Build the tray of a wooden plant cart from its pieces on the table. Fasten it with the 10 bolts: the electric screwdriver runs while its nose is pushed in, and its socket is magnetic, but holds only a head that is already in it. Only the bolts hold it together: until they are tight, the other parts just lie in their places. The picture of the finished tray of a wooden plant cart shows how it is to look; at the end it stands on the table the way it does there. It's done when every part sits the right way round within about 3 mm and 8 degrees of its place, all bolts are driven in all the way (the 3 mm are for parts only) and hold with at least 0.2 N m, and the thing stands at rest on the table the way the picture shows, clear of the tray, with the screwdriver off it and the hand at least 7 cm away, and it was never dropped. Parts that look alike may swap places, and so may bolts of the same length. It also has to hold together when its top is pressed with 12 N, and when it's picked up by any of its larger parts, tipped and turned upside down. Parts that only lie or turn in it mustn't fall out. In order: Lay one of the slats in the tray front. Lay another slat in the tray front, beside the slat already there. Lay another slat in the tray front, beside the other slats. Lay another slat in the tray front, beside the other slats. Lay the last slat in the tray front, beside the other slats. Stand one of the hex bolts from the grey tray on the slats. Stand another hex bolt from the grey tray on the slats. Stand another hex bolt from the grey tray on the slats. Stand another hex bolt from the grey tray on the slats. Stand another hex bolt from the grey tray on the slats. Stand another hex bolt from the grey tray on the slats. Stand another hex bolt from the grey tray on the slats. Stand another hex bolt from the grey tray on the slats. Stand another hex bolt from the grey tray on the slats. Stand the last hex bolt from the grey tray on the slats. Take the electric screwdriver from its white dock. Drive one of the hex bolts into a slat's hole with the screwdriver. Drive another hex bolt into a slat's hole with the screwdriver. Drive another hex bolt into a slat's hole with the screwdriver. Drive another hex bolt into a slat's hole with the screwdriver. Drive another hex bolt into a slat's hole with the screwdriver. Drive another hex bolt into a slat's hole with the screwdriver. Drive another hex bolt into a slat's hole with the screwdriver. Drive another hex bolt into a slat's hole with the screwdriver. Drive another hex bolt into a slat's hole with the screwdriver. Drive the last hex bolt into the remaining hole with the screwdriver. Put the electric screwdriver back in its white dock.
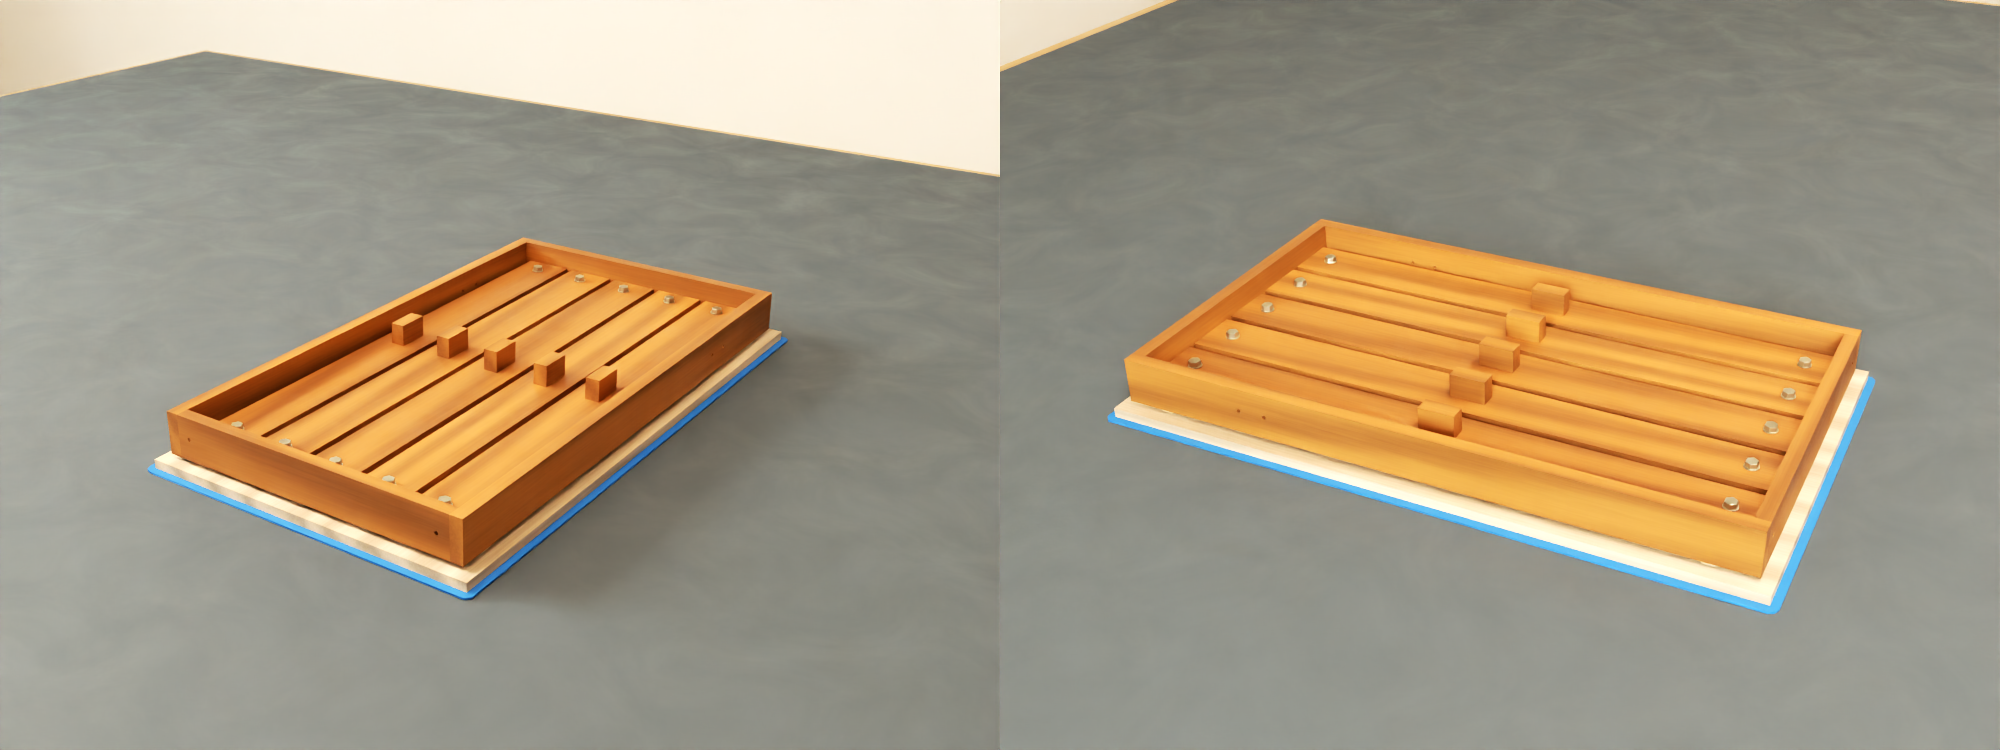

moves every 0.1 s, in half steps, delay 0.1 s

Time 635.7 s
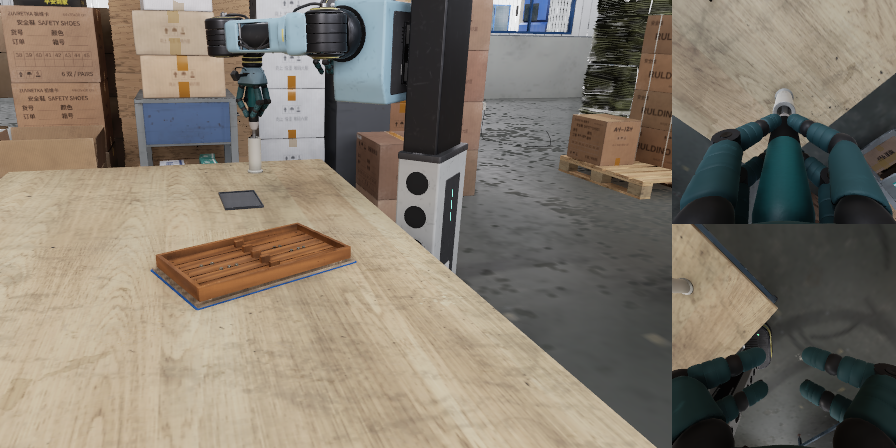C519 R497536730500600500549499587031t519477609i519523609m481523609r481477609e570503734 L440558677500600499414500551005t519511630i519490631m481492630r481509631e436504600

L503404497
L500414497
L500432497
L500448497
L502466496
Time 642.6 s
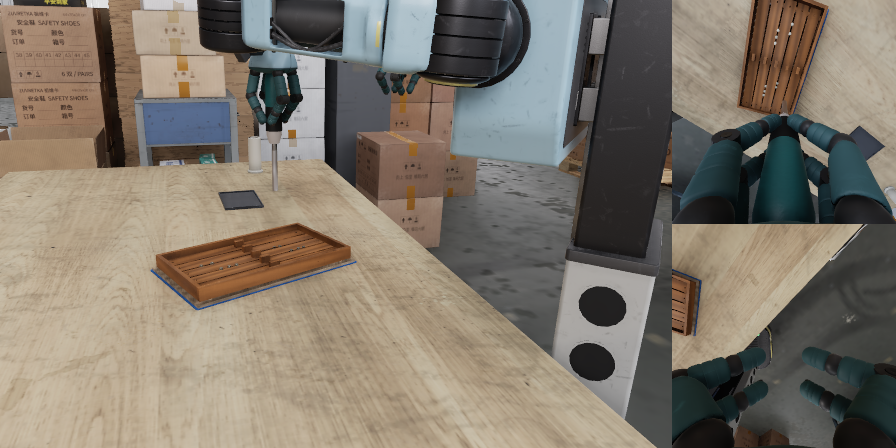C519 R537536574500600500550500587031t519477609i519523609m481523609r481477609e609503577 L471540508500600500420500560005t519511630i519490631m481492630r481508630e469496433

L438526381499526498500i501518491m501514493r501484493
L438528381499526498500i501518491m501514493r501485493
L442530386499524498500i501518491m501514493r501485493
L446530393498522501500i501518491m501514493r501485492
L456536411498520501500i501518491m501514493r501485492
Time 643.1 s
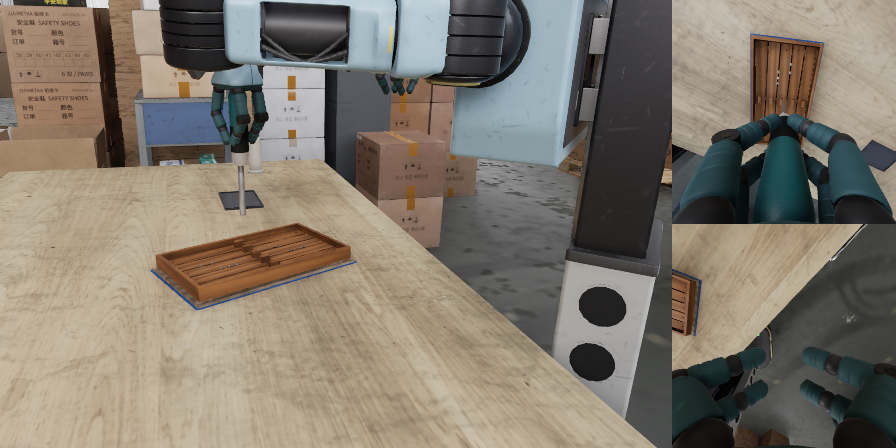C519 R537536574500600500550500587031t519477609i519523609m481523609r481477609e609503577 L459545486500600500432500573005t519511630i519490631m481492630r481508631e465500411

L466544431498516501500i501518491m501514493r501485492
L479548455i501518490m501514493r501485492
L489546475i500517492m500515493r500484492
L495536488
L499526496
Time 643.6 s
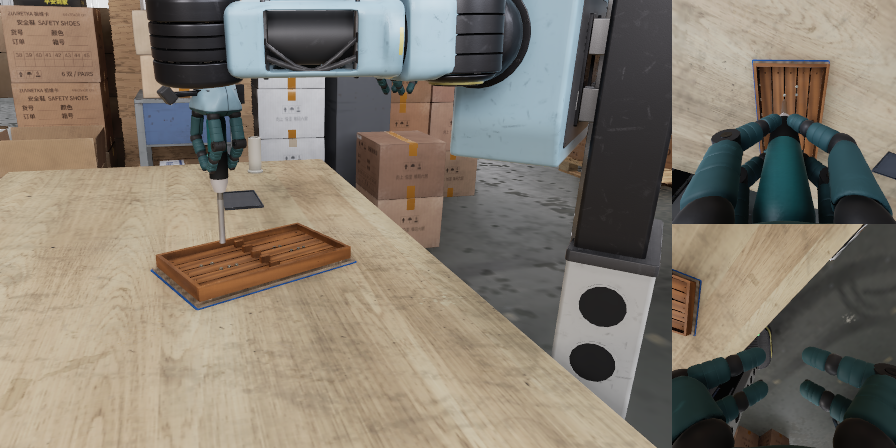C519 R537536573500600500550499587031t519477609i519523609m481523609r481477609e609503577 L453554475500600500438500578005t519511630i519490631m481492630r481508630e465504399

L500514497
L502506496500500500500
hold
hold
L502496499
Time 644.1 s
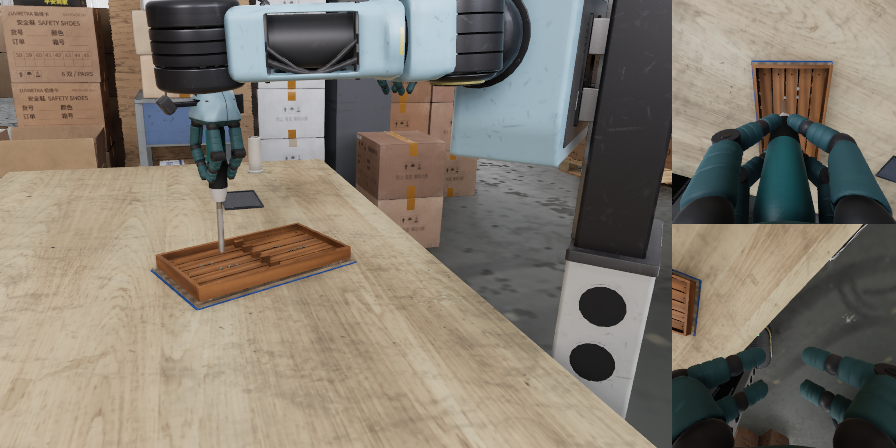C519 R537536574500600500549499587031t519477609i519523609m481523609r481477609e609503577 L452557474500600500438500579005t519511630i519490631m481492630r481508630e465506399

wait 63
L502498499
L499504498
L496512498499498498500
L496520498
L499524498
L502524499
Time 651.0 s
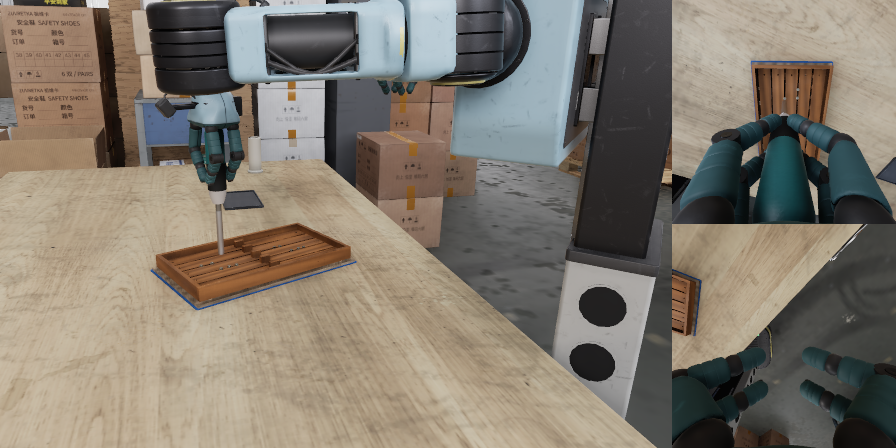C519 R537536574500600501550499587031t519477609i519523609m481523609r481477609e609503577 L452559475500600499438501578005t519511630i519490631m481492630r481508630e465506399

L502522499
L502516499
L502510499
L502506499
hold
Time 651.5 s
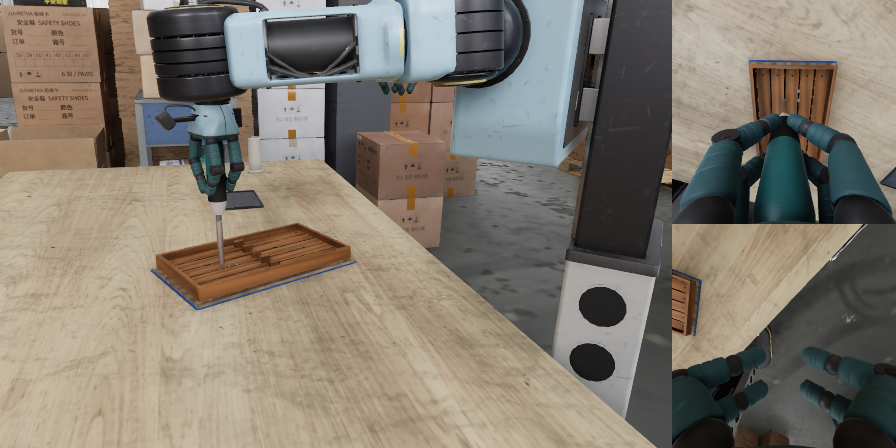C519 R537536574500600501549499587031t519477609i519523609m481523609r481477609e609503577 L452563475501600499437501578005t519511630i519490631m481492630r481508630e465508399

hold
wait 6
L502500499
L502502499
L502504499
L500504497
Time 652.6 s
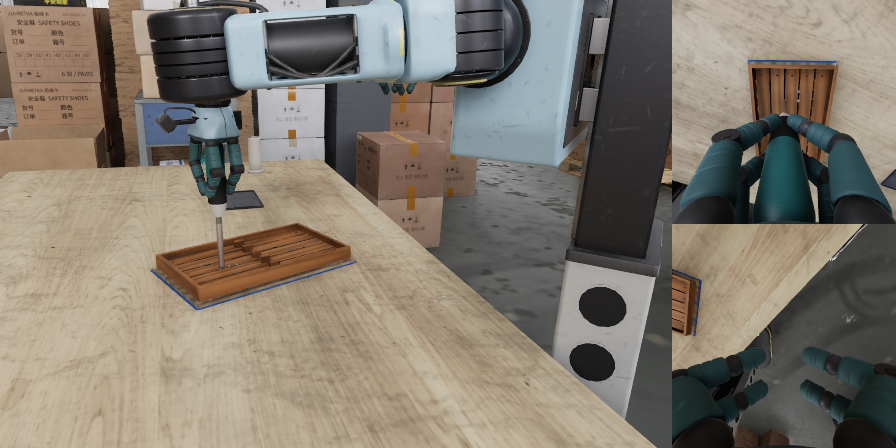C519 R537536574500600500550499587031t519477609i519523609m481523609r481477609e609503577 L452564475501600499437501578005t519511630i519490631m481492630r481508630e465508399

hold
hold
hold
hold
hold
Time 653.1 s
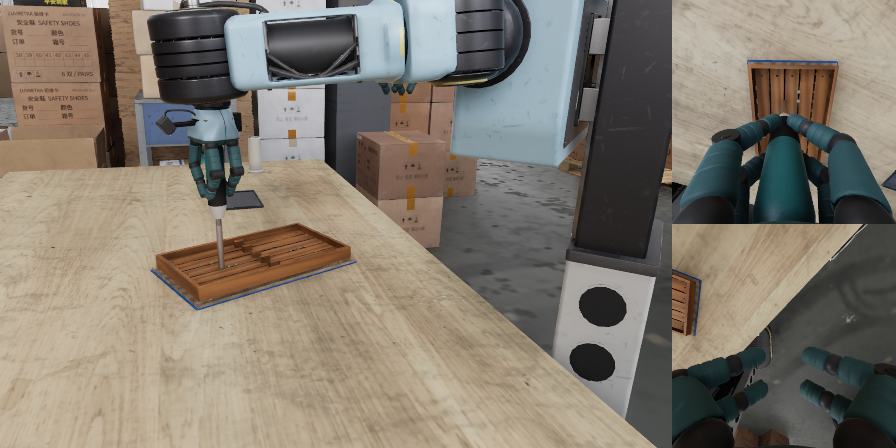C519 R537536574500600501550499587031t519477609i519523609m481523609r481477609e609503577 L452565475501600499437501578005t519511630i519490631m481492630r481508630e465509399

hold
hold
hold
L503498497500506500500
L503500497500520500500
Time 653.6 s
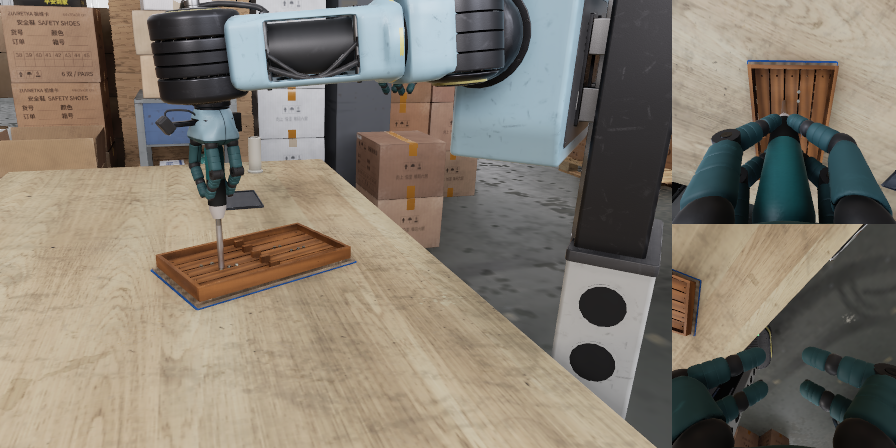C519 R537536574500600500550499587031t519477609i519523609m481523609r481477609e609503577 L452565475501600499437501578005t519511630i519490631m481492630r481508630e465509399

L502500496500538500500
L500500497500562500500
L500500497500582500500
L500500497500596500500
L502500499502596499500
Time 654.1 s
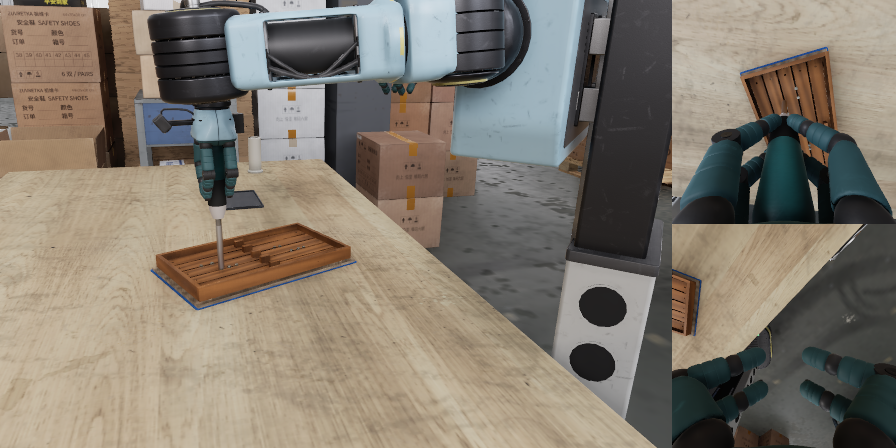C519 R537536574500600501550499587031t519477609i519523609m481523609r481477609e609503577 L452565475500600499467501595005t519511630i519490631m481492630r481508630e465509399

L502498499502584499500
L502496499500562500500
L500496497501526502500
L500498497501490502500
L502498499500450500500e500496500
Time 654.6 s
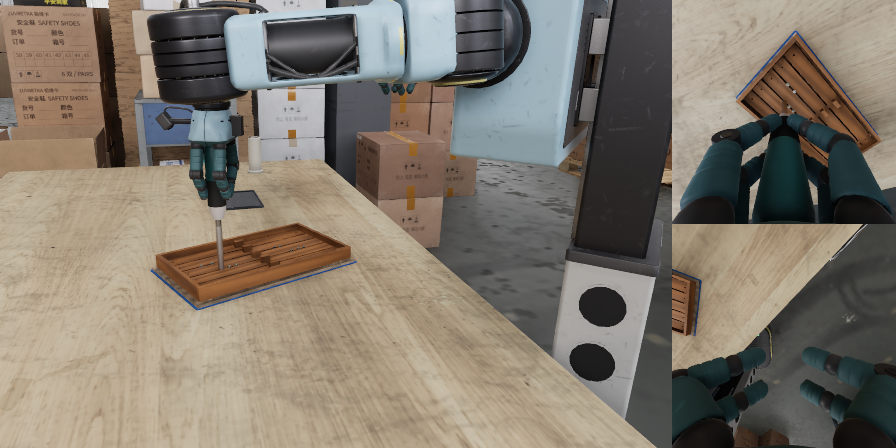C519 R537536574500600500549499587031t519477609i519523609m481523609r481477609e609503577 L452565474500600499511501599005t519511630i519490631m481492630r481508630e465509399

L502500499500424500500
L503498497500406500500
L503498497500404500500
L503498497500412500500
L500498497500428500500
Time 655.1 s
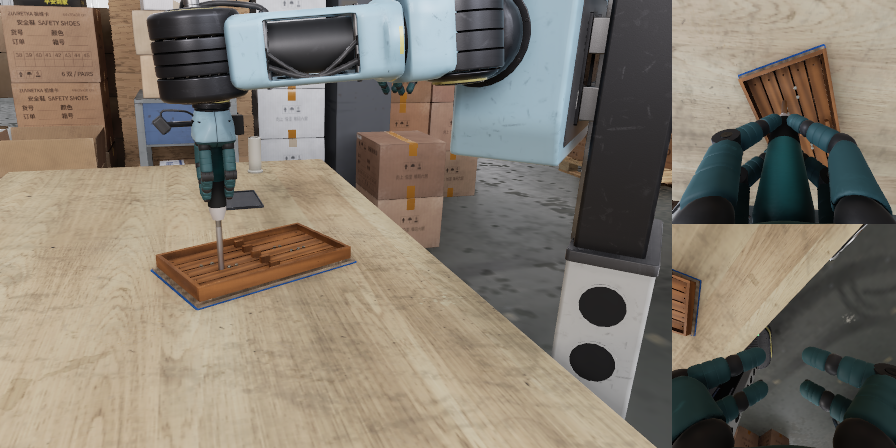C519 R537536574500600500550499587031t519477609i519523609m481523609r481477609e609503577 L452565475501600499460501592005t519511630i519490631m481492630r481508630e466508399

L500498497500454500500
hold
L502496499500490500500
hold
hold
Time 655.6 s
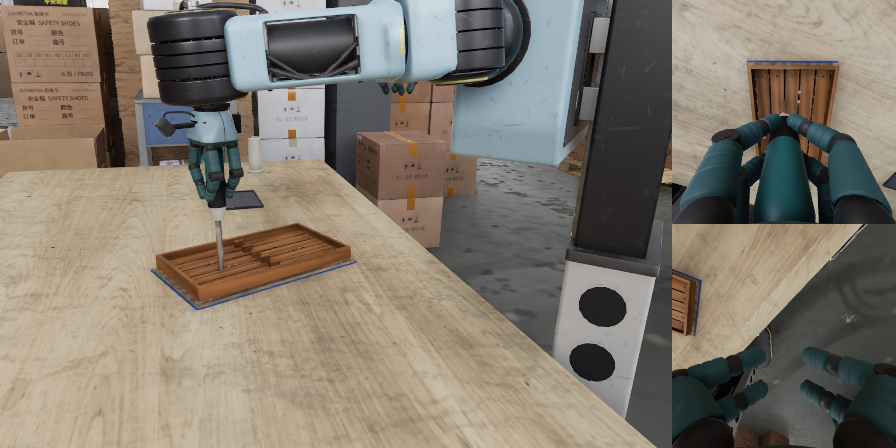C519 R537536574500600500550499587031t519477609i519523609m481523609r481477609e609503577 L451565475501600499438501578005t519511630i519490631m481492630r481508630e466509399

hold
hold
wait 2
L502494499
L502486499
L503476500
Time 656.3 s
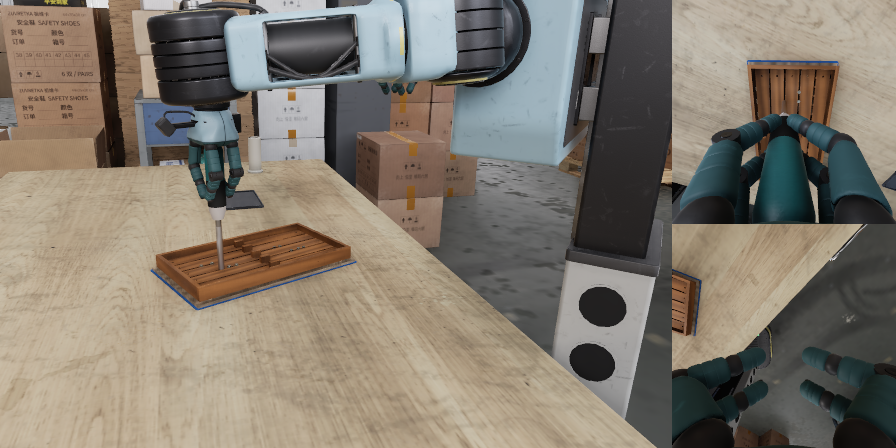C519 R537536574500600500550499587031t519477609i519523609m481523609r481477609e609503577 L451565475501600499438501578005t519511630i519490631m481492630r481508630e466509399

L504468499
L506464500
L506464500
L507468502
L505474503
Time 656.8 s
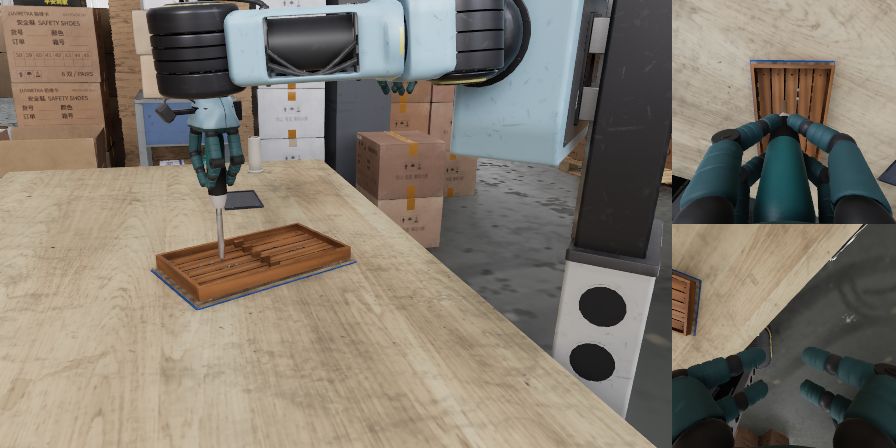C519 R537536574500600501550499587031t519477609i519523609m481523609r481477609e609503577 L452559475501600499438501578005t519511630i519490631m481492630r481508630e465507399

hold
hold
hold
hold
hold
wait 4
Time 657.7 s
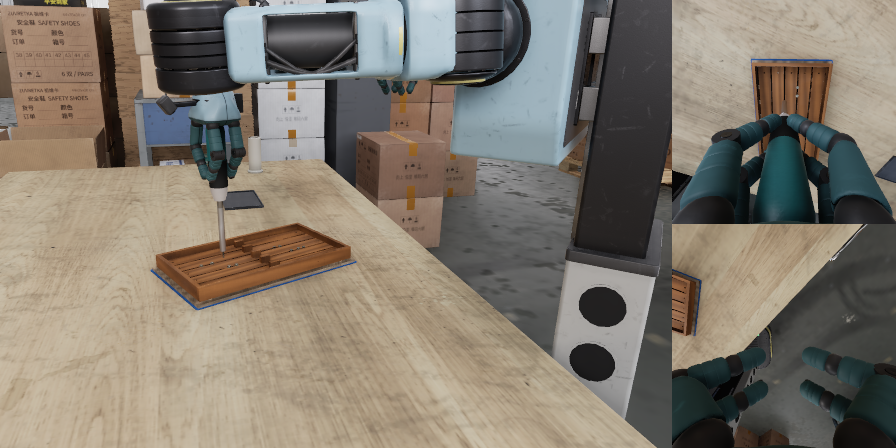C519 R537536574500600500549499587031t519477609i519523609m481523609r481477609e609503577 L452557475501600499438501578004t519511630i519490631m481492630r481508630e465506400

hold
hold
hold
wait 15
L496496495
L484496490
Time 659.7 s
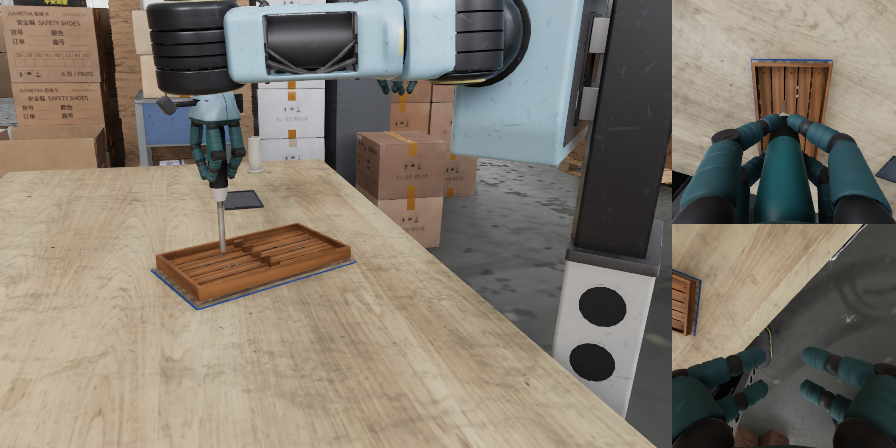C519 R537536574500600500550499587031t519477609i519523609m481523609r481477609e609503577 L452557475501600499438501578004t519511630i519490631m481492630r481508630e465506400

L463496482
L441496472
L431496467
L438496469
L455496476
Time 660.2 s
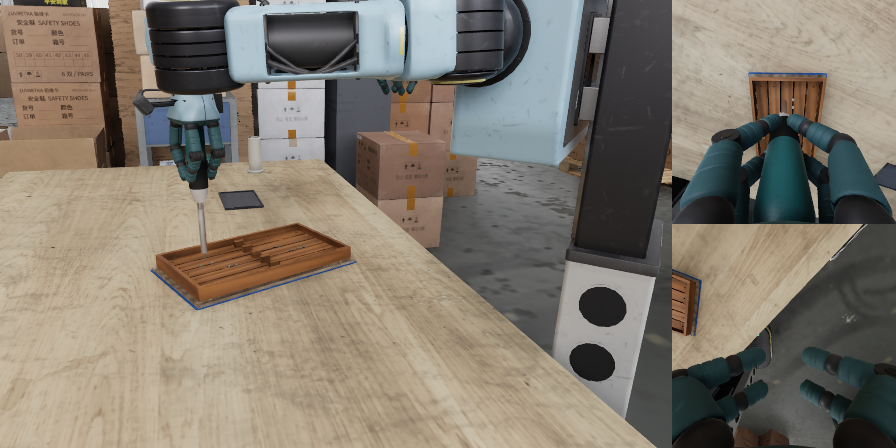C519 R537536574500600501550499587031t519477609i519523609m481523609r481477609e609503577 L443557472501600499438501578004t519511630i519490631m481492630r481508630e465506399

hold
hold
hold
hold
hold
hold
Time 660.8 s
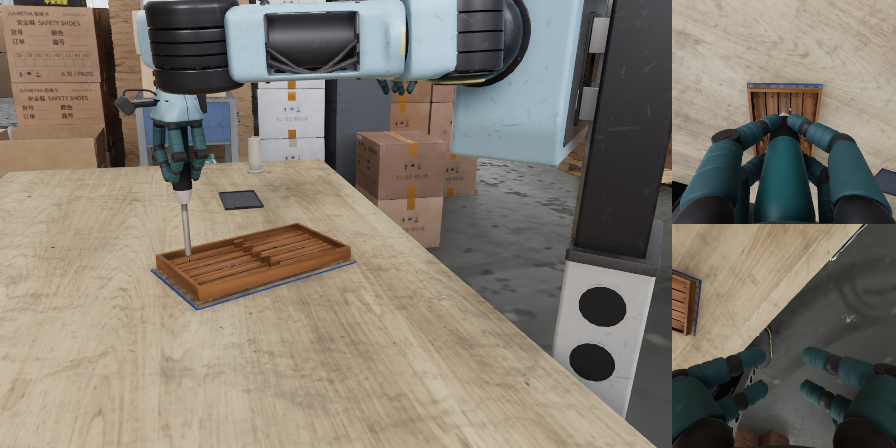C519 R537536574500600501550499587031t519477609i519523609m481523609r481477609e609503577 L439557470501600499438501578004t519510630i519490631m481492630r481508630e465506398

hold
hold
hold
hold
hold
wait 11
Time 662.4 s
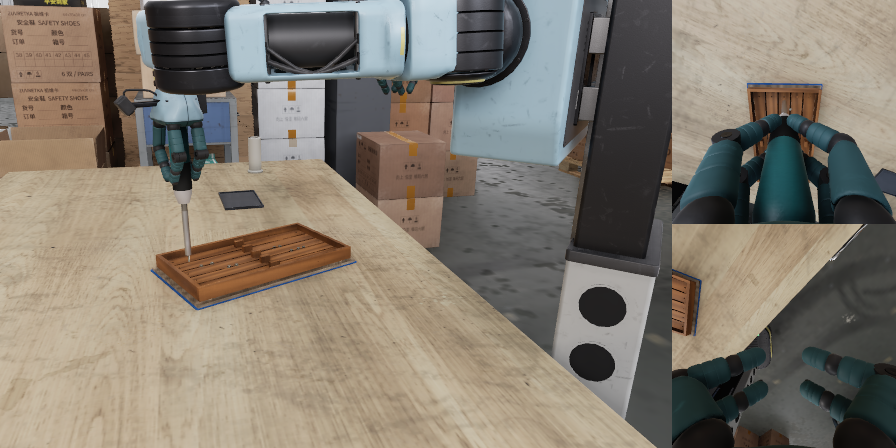C519 R537536573500600501550499587031t519477609i519523609m481523609r481477609e609503577 L439557470501600499438501578004t519510630i519490631m481492630r481508630e465506398

hold
hold
hold
hold
hold
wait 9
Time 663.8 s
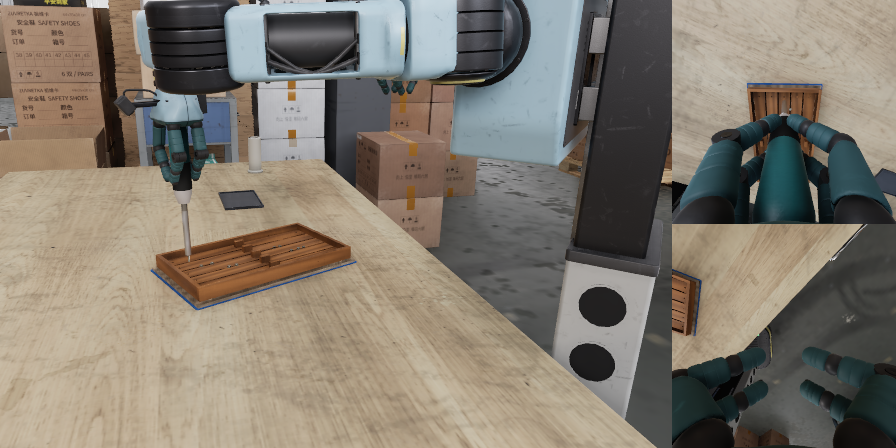C519 R537536573500600501550499587031t519477609i519523609m481523609r481477609e609503577 L439557470501600499438501578004t519510630i519490631m481492630r481508630e465506398

hold
hold
hold
hold
hold
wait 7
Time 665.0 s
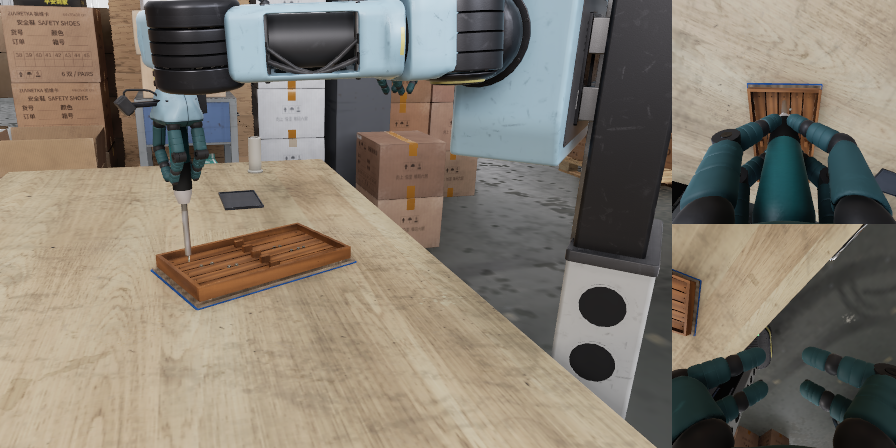C519 R537536573500600501550499587031t519477609i519523609m481523609r481477609e609503577 L439557470501600499438501578004t519510630i519490631m481492630r481508630e465506398

L500500497
L499506496501500502500
L498512494
L499516493500500503500
L500516494
L502516496
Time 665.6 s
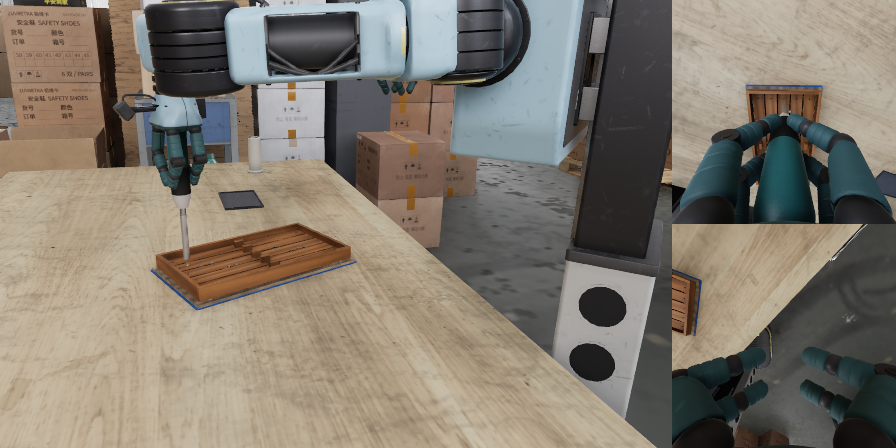C519 R537536573500600501550499587031t519477609i519523609m481523609r481477609e609503577 L438559469500600499438501578004t519510630i519490631m481492630r481508630e466506397

L502512496
L503508497
L503504497
hold
hold
